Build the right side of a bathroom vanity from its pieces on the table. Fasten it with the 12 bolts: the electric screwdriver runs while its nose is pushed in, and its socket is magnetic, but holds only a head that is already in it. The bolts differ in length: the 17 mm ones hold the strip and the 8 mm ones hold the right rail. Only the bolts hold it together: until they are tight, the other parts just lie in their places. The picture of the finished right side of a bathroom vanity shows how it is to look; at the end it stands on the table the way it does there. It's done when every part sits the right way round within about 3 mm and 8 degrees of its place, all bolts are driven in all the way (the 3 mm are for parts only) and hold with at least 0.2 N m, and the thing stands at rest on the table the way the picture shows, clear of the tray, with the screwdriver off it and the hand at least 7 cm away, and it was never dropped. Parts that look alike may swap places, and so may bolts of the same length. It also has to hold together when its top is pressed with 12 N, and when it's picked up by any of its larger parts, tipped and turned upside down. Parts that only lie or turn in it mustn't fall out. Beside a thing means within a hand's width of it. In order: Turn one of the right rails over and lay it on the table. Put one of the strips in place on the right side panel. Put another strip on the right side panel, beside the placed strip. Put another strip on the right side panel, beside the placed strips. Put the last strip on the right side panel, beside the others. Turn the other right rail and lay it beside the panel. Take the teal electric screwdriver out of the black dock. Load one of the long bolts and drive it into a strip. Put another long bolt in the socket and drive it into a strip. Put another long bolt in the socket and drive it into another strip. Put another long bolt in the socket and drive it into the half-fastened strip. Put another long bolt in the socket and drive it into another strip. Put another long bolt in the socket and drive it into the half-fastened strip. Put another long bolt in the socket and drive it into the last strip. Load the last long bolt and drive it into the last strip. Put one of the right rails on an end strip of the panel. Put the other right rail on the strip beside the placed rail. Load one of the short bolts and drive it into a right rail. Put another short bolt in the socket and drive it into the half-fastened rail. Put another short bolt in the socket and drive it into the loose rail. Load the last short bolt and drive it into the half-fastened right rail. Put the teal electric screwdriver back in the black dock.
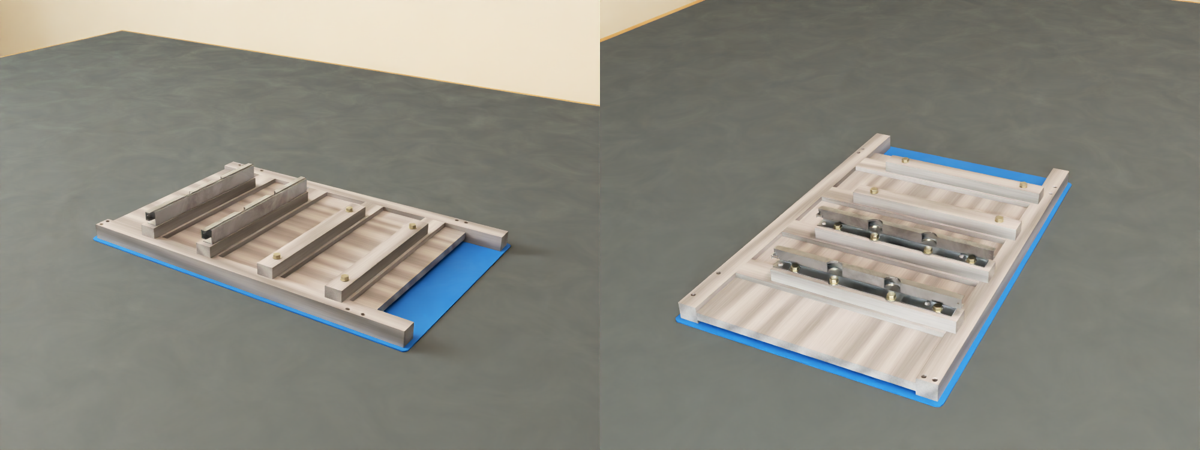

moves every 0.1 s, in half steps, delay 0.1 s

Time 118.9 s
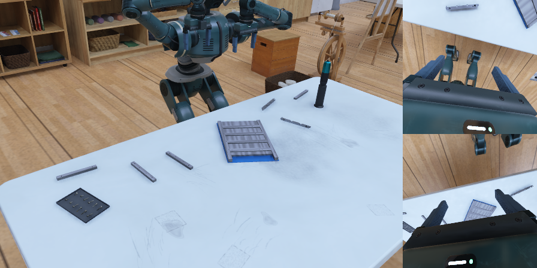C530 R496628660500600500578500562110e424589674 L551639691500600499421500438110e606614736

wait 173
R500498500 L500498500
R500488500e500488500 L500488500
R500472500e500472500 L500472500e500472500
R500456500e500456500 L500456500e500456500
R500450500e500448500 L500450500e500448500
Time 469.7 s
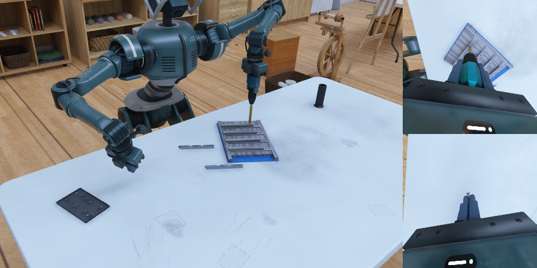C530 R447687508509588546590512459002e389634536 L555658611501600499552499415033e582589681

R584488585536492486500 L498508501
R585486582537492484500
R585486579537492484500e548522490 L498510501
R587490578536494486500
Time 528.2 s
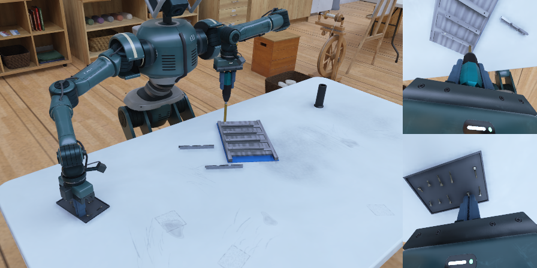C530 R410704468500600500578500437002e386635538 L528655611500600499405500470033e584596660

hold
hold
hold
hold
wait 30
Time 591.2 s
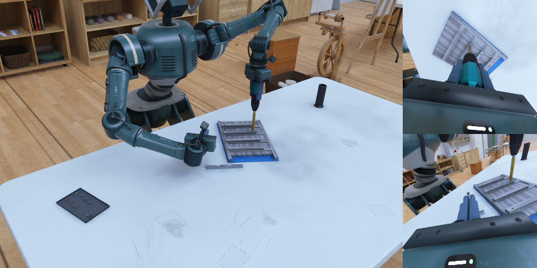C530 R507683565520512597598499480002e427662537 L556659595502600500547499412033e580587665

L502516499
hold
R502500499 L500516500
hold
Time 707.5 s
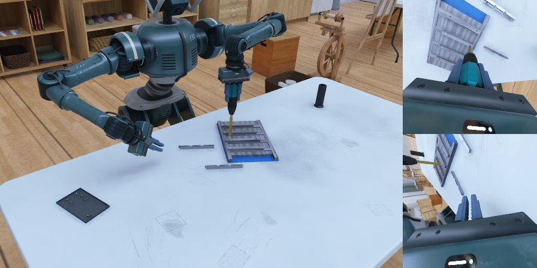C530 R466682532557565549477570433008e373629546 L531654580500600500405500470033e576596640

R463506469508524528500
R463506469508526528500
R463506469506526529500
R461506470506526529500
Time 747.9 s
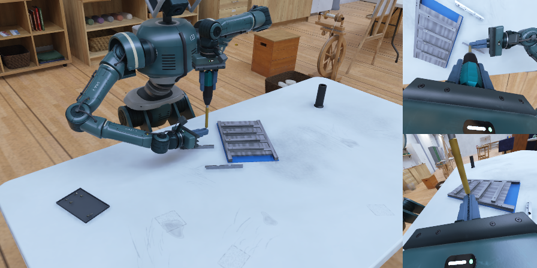C530 R508682565575512565565499424002e394658542 L507638567500600499406499467033e557587623

L495498499502462499500
L495498496502462499500
L500498496501462502500
L502498496501462502500
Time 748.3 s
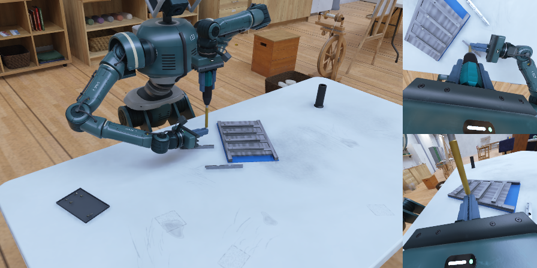C530 R508682565575512565565499424001e394658542 L506638567501600499419501441033e555585623

L503496501501460502500e495486508
L500496504500462500500
L499496505499462498500
L497496502500462500500
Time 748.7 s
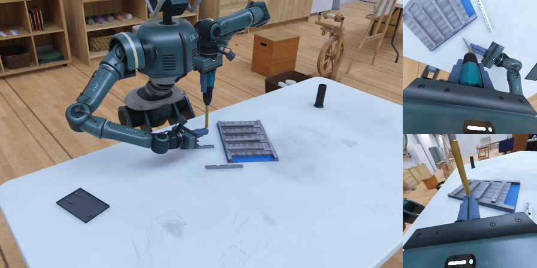C530 R508682565575512565565499424001e394658542 L506638566500600499439500421033e555583624

L497498499502462499500
L496498498503462501500
L499498498501462502500
L500498500501462502500
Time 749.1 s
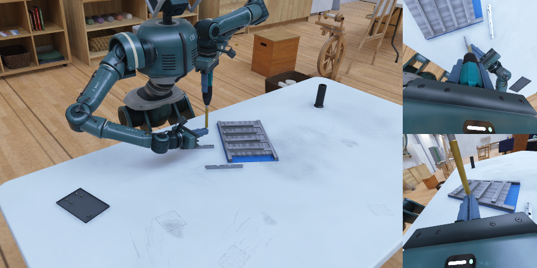C530 R508682565575512565565499424002e394658542 L505638566501600499464500407033e553581625

L498498501500462500500
L498498501500460500500e491484505
L499498498501462502500
L499498498501462502500
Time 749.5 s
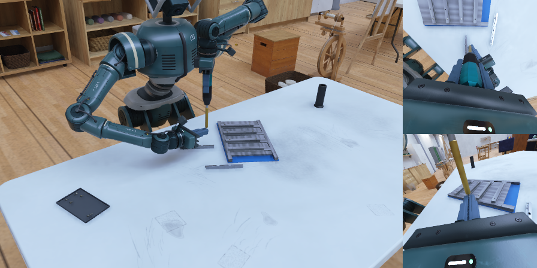C530 R508682565575512565565499424002e394658542 L505639565501600499492499400033e552578625

L499498498501462502500
L500496500500462500500
L500496500498462501500
L500498500498462501500
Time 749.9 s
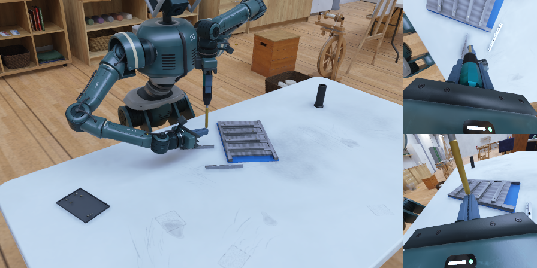C530 R508682565575512565565499424001e394658542 L506639564501600500520499402033e550576626

L500498500501462502500e490486506
L500500500501462502500
L500500500500474500500
L500498500500496500500
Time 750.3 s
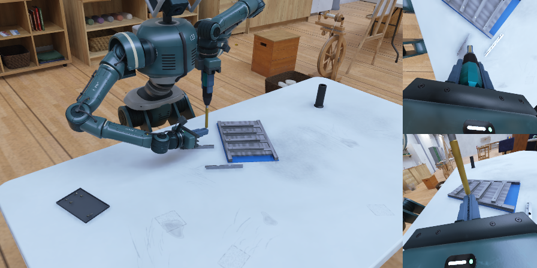C530 R508682565575512565565499424001e394658542 L506639564500600499547499412033e548574627

L500496500500506500500
L500494500
L498494501
hold
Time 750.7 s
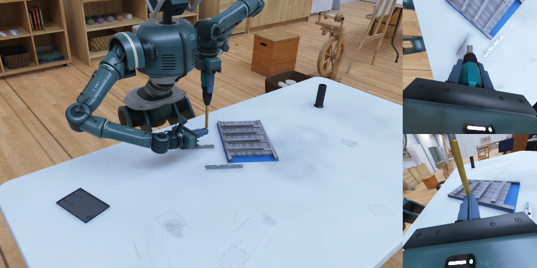C530 R508682565575512565565499424001e394658542 L506638564501600499548499412033e548574627

hold
L500496500
R500502500500500500500
hold
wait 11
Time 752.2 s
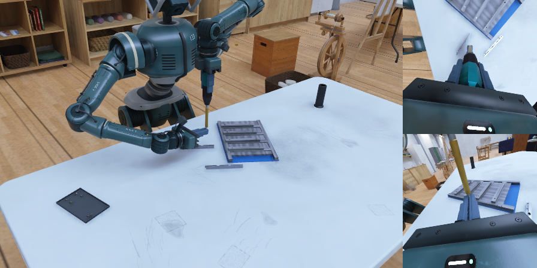C530 R508682565575512565565499424001e394658542 L506638564501600499548499412033e548574627

hold
hold
hold
hold
R500500500
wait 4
R500502500500500500515
R500502500500500500508
hold
hold
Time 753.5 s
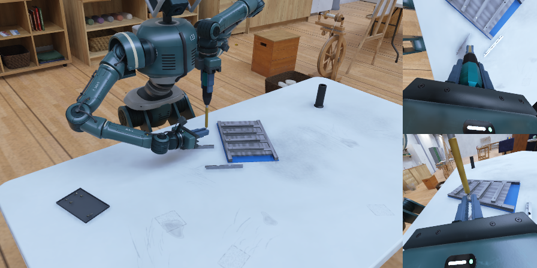C530 R508682565575512565565499424009e394658542 L506638564501600499548499412033e548574627

R497498499
R491496494
R482496485
R474496476503500505500 L500494500
R468498470504502511500 L504494500
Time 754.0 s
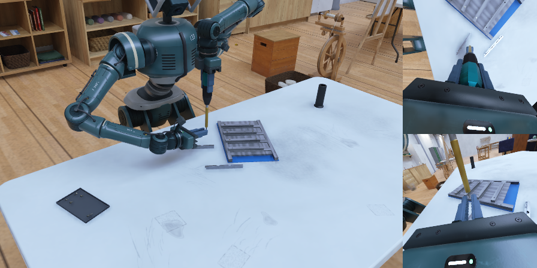C530 R506682564575512565565499424009e393657543 L506638564501600499548499412033e548574627

R468500466508506521500 L521496499
R467500464512508528500 L546504498
R467500464515508533500 L574510499
R467500464514508536500 L595514499
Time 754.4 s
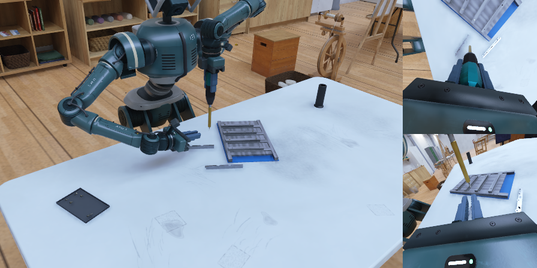C530 R499682557575518563562512422009e388651542 L510638564501600499548499412033e551574628

R468500463513510534500 L605518500
R467500461513512534500 L605520500e544522527
R466500462515514533500 L605522500
R466498462515514533500 L601522497
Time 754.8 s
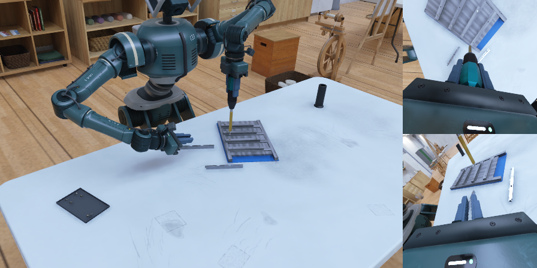C530 R492682549574531560550535421009e384644542 L532642564500600499548499412033e562579634

R467498464512516532500 L599520498
R467500464512516532500 L591518499
R466500462514516531500 L568516501
R466502462514518531500 L545518501e510510505
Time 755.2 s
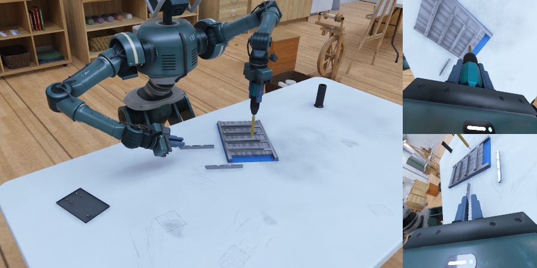C530 R484681541572543555530553421009e380638542 L553647563500600500548500412033e569585638

R466502462512520532500 L523520500
R465502465511520530500 L507518500
R465502465511520530500 L501516502
R464504463511522530500 L498512501
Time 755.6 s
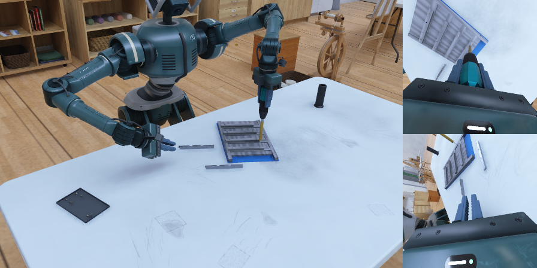C530 R477681533568554550505565424009e378634543 L559652564501600500548499412033e571588638

R465502461510524529500 L497508499
R464502463512524528500
R466502462511524526500
R466502462509524527500
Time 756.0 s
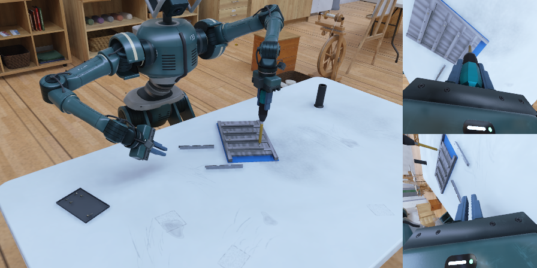C530 R469682525563564544478570432009e376632544 L559654564501600500548499412033e571588638

R465502461509526527500
R466504460508526525500
R465506461508528525500
R464506459507528526500
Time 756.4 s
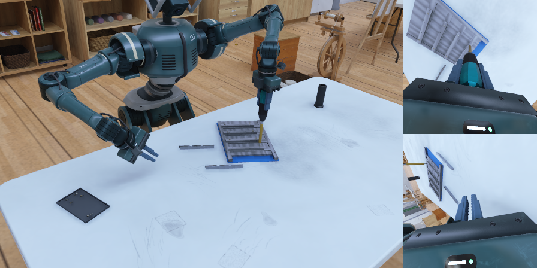C530 R462683517558573537452567443009e375630545 L559654564501600500548499412033e571588638

R464506459506528525500e500488500
R465506461507530524500
R466508460506530522500 L501498502
R467508461505530523500
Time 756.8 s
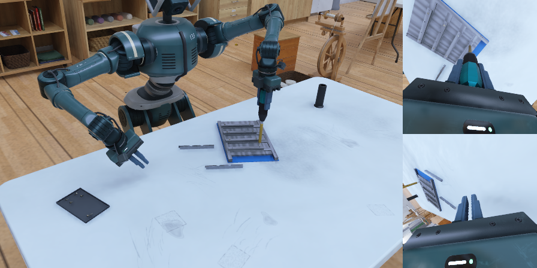C530 R454684508551581530430559460009e375628545 L559654564501600500548499412033e572587638

R466506462503532521500
R464506463503532521500
R464506463503532521500
R467508464502534520500
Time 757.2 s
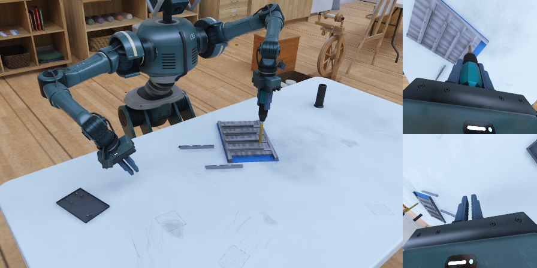C530 R447685500543587522414547480009e375628544 L559654564501600500548499412033e572588638

R464508463501534518500
R463508462501534518500
R463508462501534518500
R463508462499534517500
